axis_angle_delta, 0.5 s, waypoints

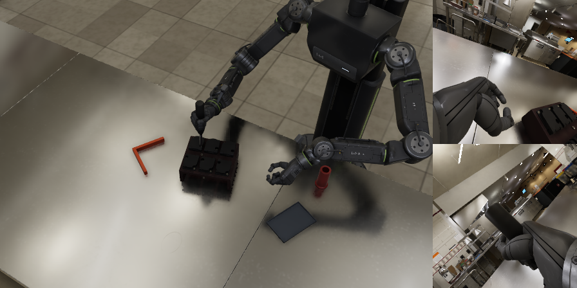R 679 -131 247, 57 82 6, 81 -57 14, 0, tips 29 53 86, 16 30 59, 5 29 59, -7 25 55, -18 25 53. L 604 100 139, 31 -80 -51, -87 -46 20, 3, tips 14 -28 90, 15 -51 92, 5 -37 62, -8 -34 55, -18 -33 50. Base. Camera 1339 598 1326, -45 -46 -76, -71 71 0

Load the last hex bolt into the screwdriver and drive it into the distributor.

right position: 0.1 0.0 -0.3; rotation: -0.88 0.46 -0.08 0.3; thumb: -0.1 0.2 -0.1; index: 0.0 0.8 -1.1; middle: 0.0 0.9 -1.0; ring: -0.1 1.2 -1.1; little: 0.0 1.0 -1.5
left position: 0.0 0.0 0.0; rotation: -0.96 -0.25 0.11 0.1; gripper: 0.2; thumb: 0.0 0.0 0.0; index: 0.0 0.0 0.0; middle: 0.0 0.0 0.0; ring: 0.0 0.0 0.0; little: 0.1 0.0 0.0
base: 0.0 0.0 0.0
